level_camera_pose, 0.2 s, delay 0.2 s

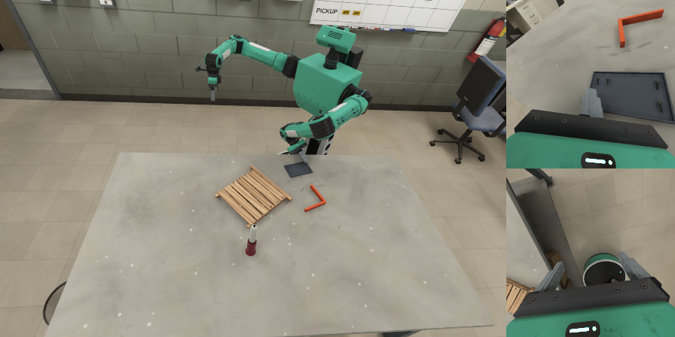R -174 875 1437, 0 100 0, -1 0 100, 106. L 399 1095 1119, 57 55 -61, -82 39 -42, 0. Base. Camera 1127, 6 73 68, 100 -8 0
R457719609500600500499500600106 L600774530557555439418539458000 B500500500

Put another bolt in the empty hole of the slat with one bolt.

R457719609500600501499499600106 L599774529550559437416518450011
